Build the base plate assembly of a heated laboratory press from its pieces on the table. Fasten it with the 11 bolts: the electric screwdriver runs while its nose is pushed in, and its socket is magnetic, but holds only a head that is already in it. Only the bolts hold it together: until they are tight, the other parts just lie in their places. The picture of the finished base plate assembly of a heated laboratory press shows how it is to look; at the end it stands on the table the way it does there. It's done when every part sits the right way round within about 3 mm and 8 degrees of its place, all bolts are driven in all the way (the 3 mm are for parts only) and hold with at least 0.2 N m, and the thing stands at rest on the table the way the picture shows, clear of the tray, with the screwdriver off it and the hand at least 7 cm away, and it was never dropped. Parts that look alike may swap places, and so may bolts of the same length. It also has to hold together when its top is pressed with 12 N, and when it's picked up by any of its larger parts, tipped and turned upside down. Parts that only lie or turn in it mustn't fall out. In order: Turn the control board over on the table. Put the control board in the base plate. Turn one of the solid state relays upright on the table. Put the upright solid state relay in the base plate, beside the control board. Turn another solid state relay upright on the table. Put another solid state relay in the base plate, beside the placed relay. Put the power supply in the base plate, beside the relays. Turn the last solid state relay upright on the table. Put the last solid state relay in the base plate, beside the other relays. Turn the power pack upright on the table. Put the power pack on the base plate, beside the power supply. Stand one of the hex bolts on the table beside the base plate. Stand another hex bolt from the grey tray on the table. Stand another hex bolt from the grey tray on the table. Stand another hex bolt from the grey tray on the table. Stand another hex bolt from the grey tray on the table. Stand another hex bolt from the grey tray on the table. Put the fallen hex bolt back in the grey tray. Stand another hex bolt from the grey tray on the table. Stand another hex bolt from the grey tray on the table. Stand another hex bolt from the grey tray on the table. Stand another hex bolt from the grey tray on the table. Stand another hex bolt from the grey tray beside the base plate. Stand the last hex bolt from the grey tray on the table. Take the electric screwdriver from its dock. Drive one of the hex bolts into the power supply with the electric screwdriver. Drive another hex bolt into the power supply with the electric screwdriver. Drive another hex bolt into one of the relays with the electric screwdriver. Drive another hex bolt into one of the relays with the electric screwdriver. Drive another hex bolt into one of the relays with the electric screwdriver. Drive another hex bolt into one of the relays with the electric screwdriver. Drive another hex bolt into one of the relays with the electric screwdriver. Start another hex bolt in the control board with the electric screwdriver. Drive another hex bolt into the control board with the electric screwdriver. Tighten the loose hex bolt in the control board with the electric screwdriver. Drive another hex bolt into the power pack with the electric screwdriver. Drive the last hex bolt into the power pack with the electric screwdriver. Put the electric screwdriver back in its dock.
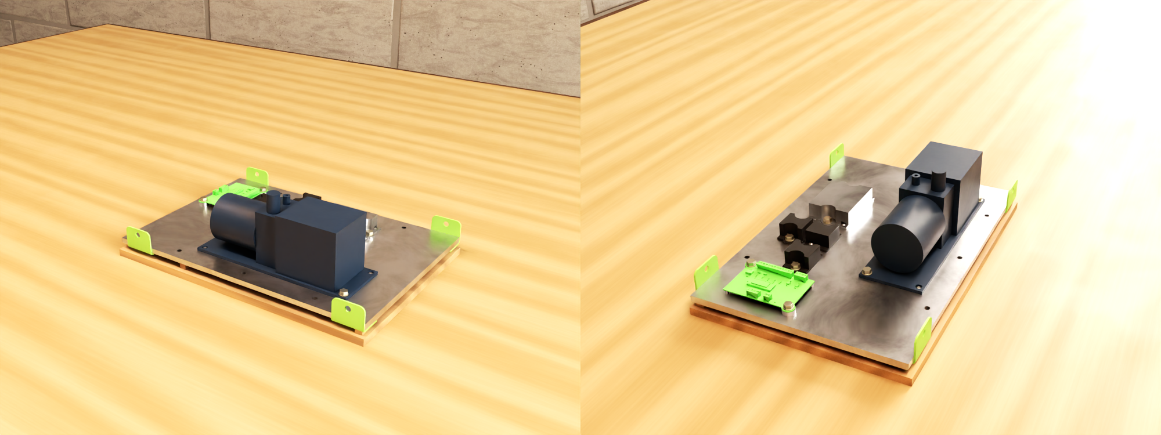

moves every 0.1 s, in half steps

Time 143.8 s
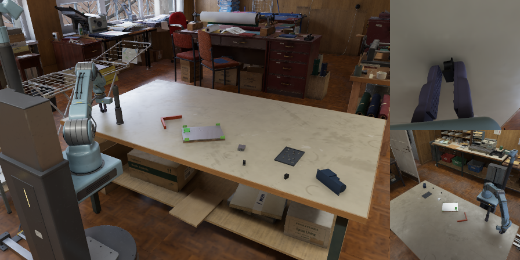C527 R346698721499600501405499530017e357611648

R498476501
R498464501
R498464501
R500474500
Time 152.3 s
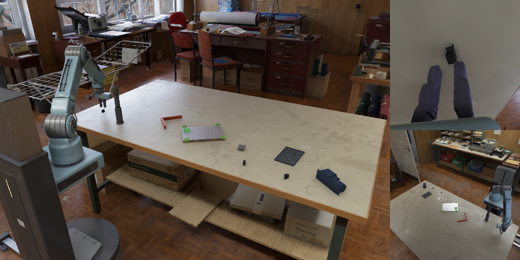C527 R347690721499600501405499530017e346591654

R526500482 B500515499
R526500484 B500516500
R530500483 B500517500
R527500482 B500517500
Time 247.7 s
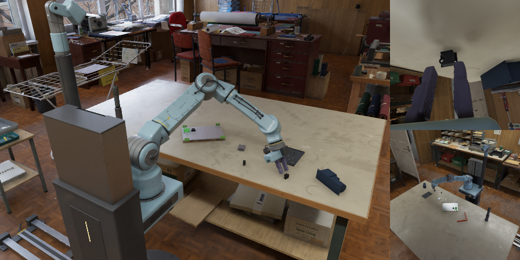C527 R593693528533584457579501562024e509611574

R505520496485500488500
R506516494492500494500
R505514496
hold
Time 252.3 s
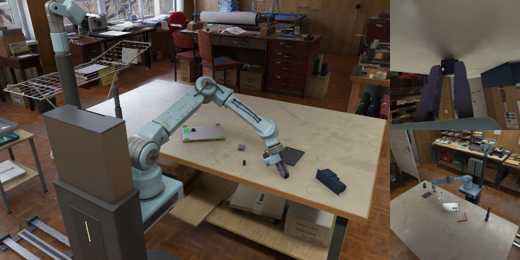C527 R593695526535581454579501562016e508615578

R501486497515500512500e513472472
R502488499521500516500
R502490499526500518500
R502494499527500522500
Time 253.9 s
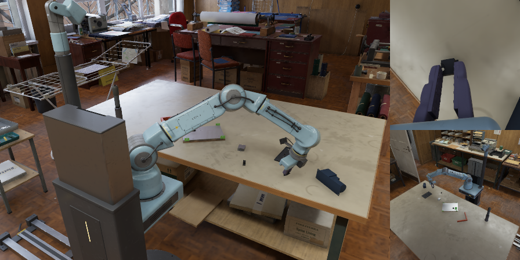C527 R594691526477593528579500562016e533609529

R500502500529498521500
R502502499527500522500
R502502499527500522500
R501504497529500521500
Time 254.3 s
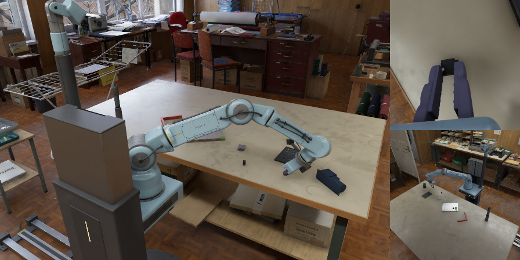C527 R594691526463580546578500563016e539619517

R501506497529500521500
R499508498526500520500
R501510497524500519500
R502510499518500515500
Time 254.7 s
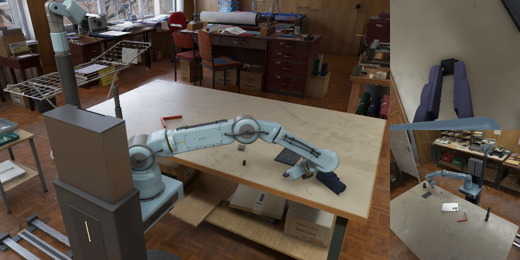C527 R594693525451563561578500563016e543633507

R500510500509500507500
R498504501503500503500
R500500500
hold
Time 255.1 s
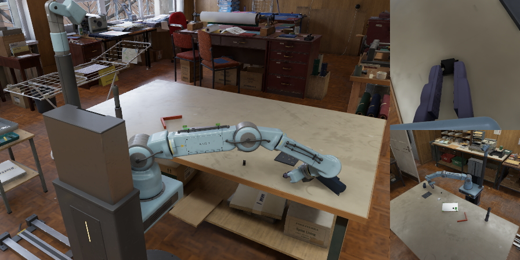C527 R594694525449559563578500563016e544637505

hold
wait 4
R500502500
R500504500
R500506500
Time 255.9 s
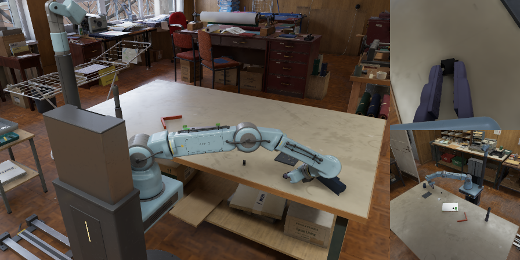C527 R594695525449559563578500563016e544637505

R500506500
R500506500
R500506500502502499500
R498506501
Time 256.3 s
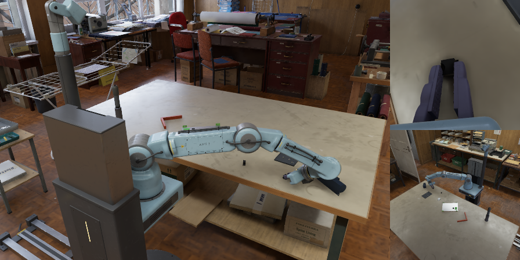C527 R594696525450558564578499562016e544638504

hold
R500504500
R500500500
hold
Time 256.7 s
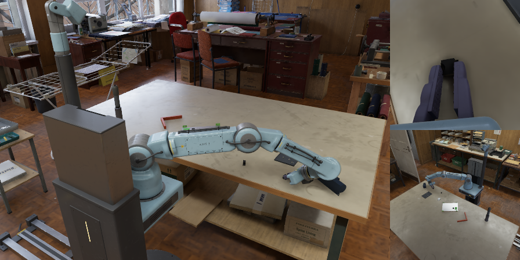C527 R594696525450558564579499562016e544638504

hold
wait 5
R500500500500500500514
R500500500500500500507
hold
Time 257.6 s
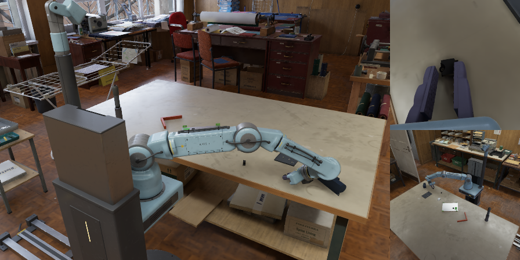C527 R594696525450558564578499562023e544638504

hold
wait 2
R504498501
R508488497
R510476492
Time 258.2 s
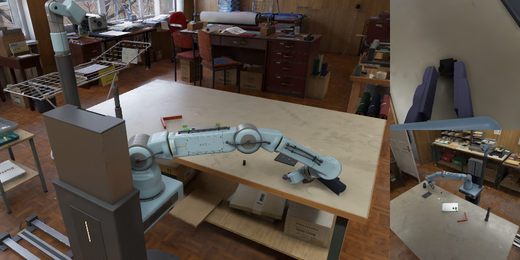C527 R595695525450558564578499562023e544638504

R506470494
R503472497
R500480500
hold
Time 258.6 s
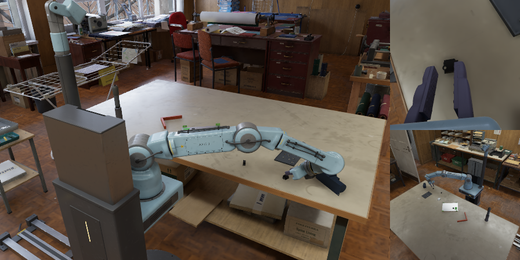C527 R596689524450558564578499562023e544636503

hold
hold
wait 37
R500500500498502501500
R500498500497506499500
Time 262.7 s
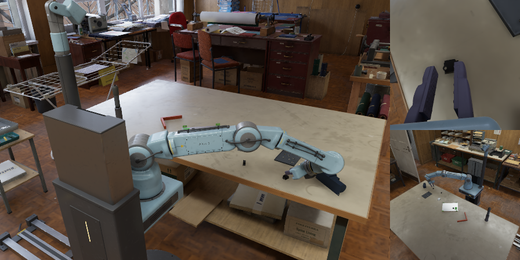C527 R596689524451559564579500561023e544636503

R503496501494512496500
R503496501489520493500
R503496501486526490500
R503496501484530491500
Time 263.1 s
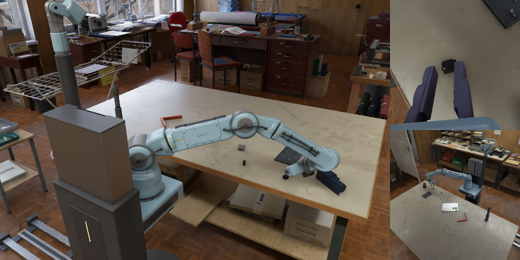C527 R596688524465566566588500547023e541625507

R503498501482532492500
R502500499483530493500
R502500499481530494500
R502500499482530496500
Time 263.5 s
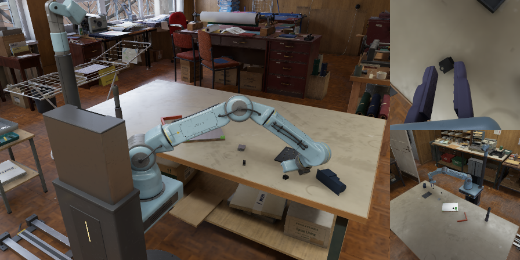C527 R597688525484577562597500525023e537614516

R502498499482530496500
R501500497482530496500
R500500500482530498504
R502500499481530500500
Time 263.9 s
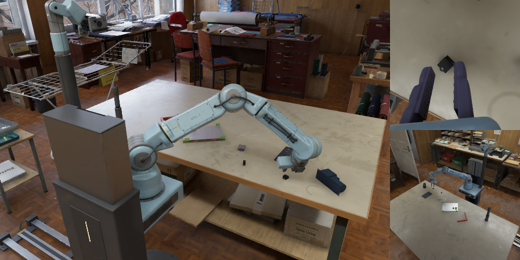C527 R597688524498584553600500502026e533607526

R501500497481530500497
R499500498481530500500e481492554
R499500496482530502500
R499502498482530504500
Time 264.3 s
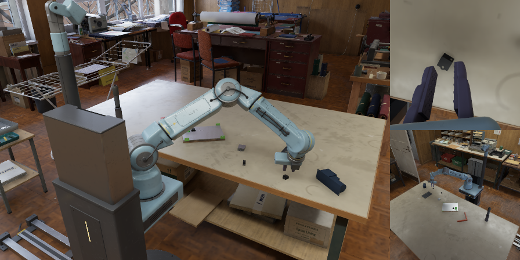C527 R597688523508591540598501479024e529605536

R499502498482532504500
R499502498480530505500
R499500498481530507500
R497502497484530508500
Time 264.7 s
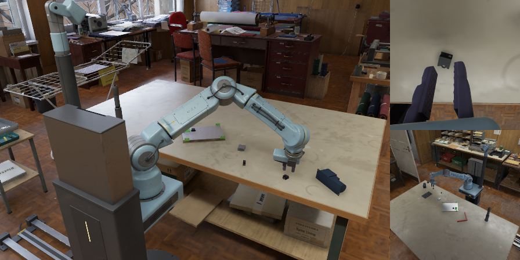C527 R597688523511596525590501456024e526607546

R497500497484530508500
R497500497484530510500
R496502499484530510500
R495502498484530510500
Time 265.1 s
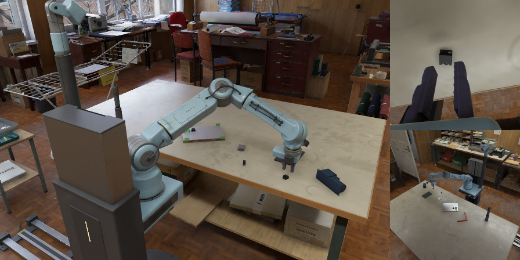C527 R596689522508599511578501437024e524611554

R496500499487528511500
R497500499488528513500
R497500499489524510500
R497500499494516506500
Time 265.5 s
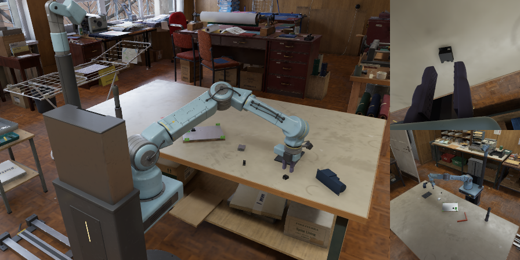C527 R595689522501600501564500423024e525616558

R497500499497508503500
R499500498499504503500
hold
hold
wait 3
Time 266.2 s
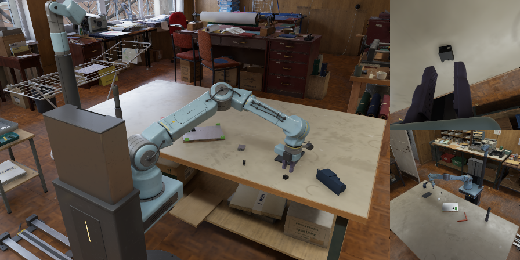C527 R595689522500600501562501421024e525617558

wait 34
R500502500
R500506500
R498512501
R498522501
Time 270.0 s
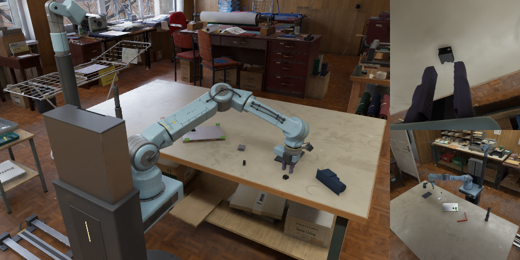C527 R595691522500600501562501421024e525618558

R498528501497502499500
R497530499
R497524499500500500500
R499518498
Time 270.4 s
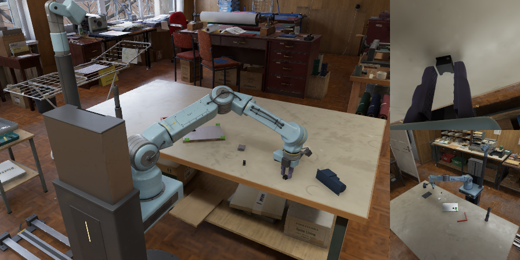C527 R594696522500600500561500421024e526621559

R500510500
R498504501
hold
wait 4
R500500500500500500503
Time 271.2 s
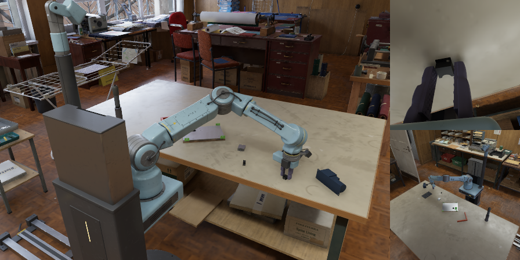C527 R594697522500600500561500421024e526622560

hold
R499500503500500500496
hold
R499500503
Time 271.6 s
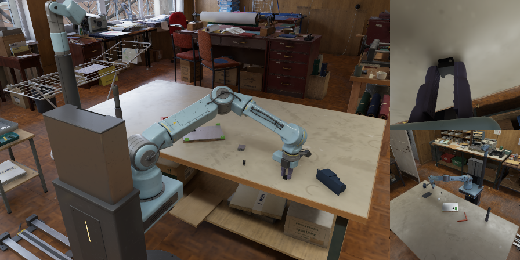C527 R594697522500600500561500421020e526622560

R498502501500500500490
Re500508506
hold
hold
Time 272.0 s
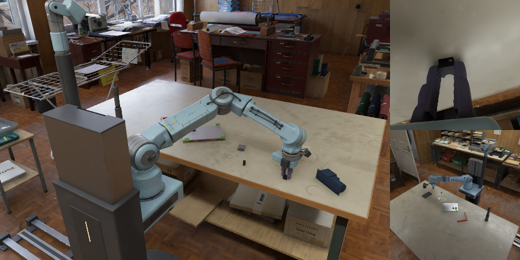C527 R594697522500600500561500421018e526622561

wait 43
R500500500
R498494501
R496484506500498500500
R489470517500490500500
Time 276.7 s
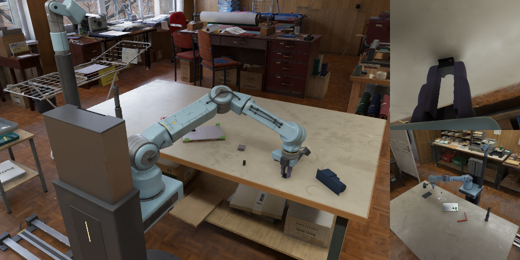C527 R593695523500600500563500422018e525621561

R479466529500482500500
R464468543500474500500
R459476551500468500500
R456482554498464501500
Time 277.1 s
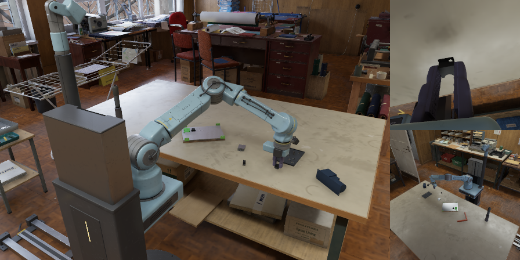C527 R585689533500600500578500437018e517612566

R456486554499464503500
R456490556501466502500
R456492556500466500500
R456492556500464500500
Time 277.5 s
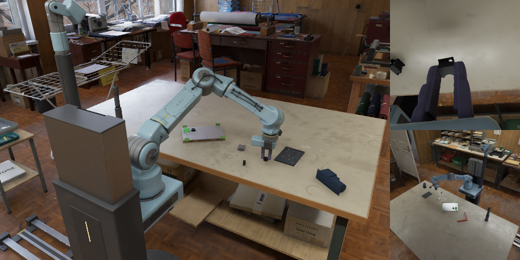C527 R575686545500600500592500461018e506605573

R456492556500464500500
R456494556500466500500
R458494555501466502500
R456494556501464502500e454482519
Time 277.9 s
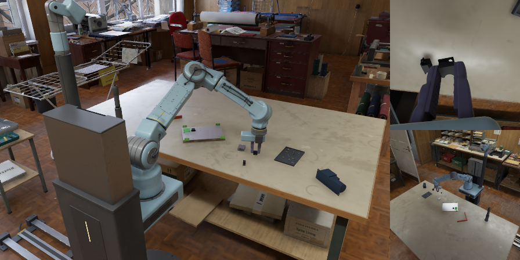C527 R566685558500600500599500487018e496599577

R456496556500464500500
R454498557500464500500
R454496557500464500500
R454496557500466500500
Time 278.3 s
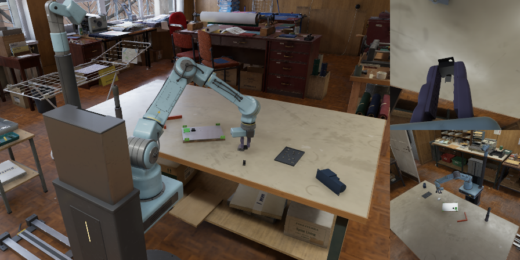C527 R557684569500600500599500511018e486594580

R457498558500466500500
R456498556499464503500
R456498556499464503500
R456498556500466500500
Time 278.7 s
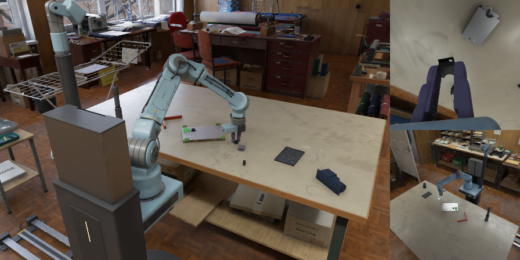C527 R546684583499600500591501540018e478591582

R454500557500464500500
R456498556500464500500
R456498554502466499500
R454500555500464500500
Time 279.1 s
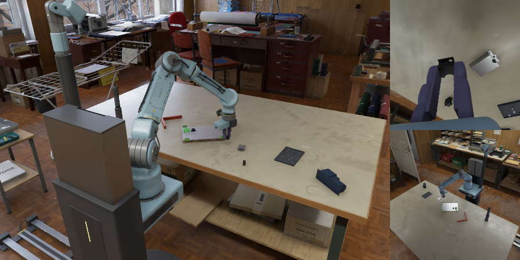C527 R536684595500600500577500564018e470588583

R454502557500464500500
R455502559500464500500
R456502554500466500500
R454502557500464500500e472502510
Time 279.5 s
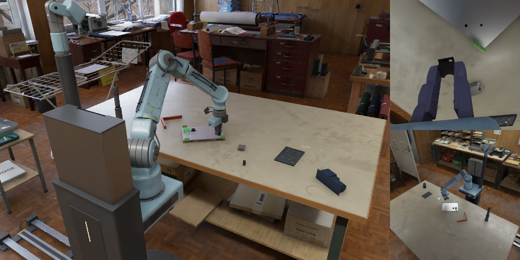C527 R526684608500600500557500582018e463588584

R454504555500464500500
R454504555500466500500
R456504556501464502500
R457504558501464502500
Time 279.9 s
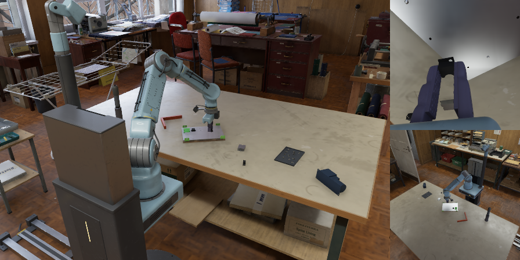C527 R516685620499600499532501595018e458588586

R458506555500466500500
R456508556500464500500
R456510556500466500500
R456514554500466500500
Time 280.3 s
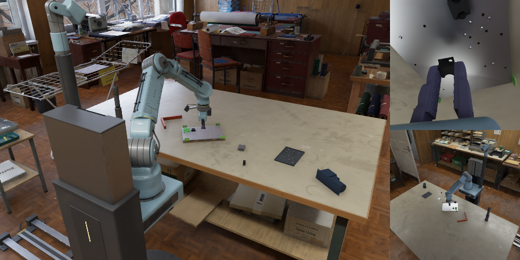C527 R507687633500600499506501600018e455591589

R462516548500470500500
R474514533502478499500
R482510521502488499500
R491504510500494500500
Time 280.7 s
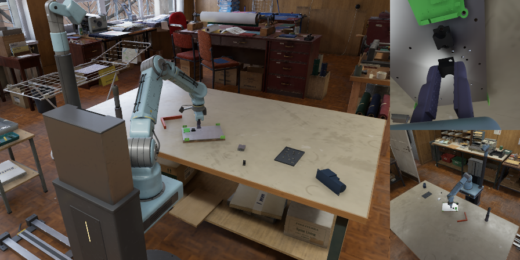C527 R501689639500600500491500600018e453594591

hold
hold
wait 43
R500502500
hold
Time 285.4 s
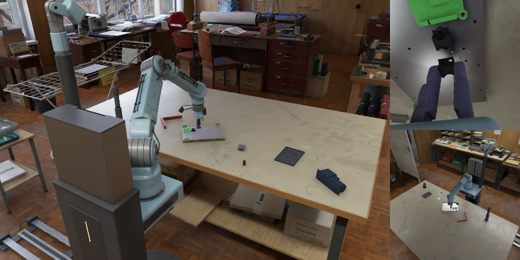C527 R501690639500600499491501600018e453594591

R500504500
R500506500502498499500
R500508500
R500508500502500499500
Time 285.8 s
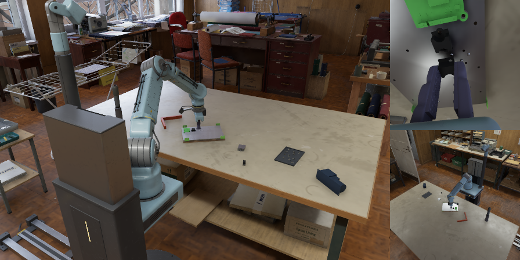C527 R501691639500600500490500600018e453594591

R500510500502500499500
R500510500
R500508500
R500508500e497506503
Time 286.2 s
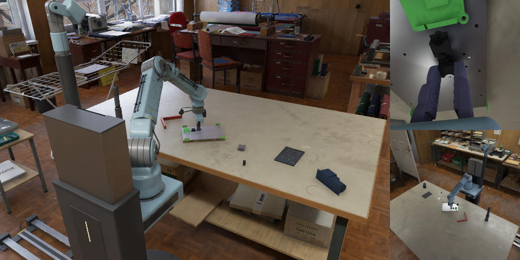C527 R501693639501600501490499600018e453595592

R500508500
R500506500
R500506500
hold
R500508500
hold
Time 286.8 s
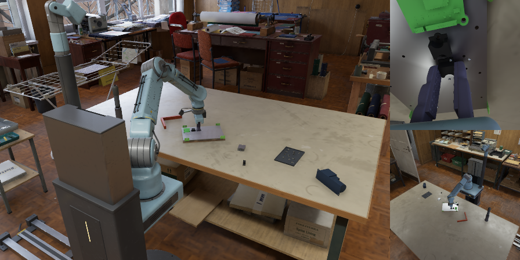C527 R501693639501600501490499600018e453596592

R500500500
hold
hold
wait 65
R500500500500500500515
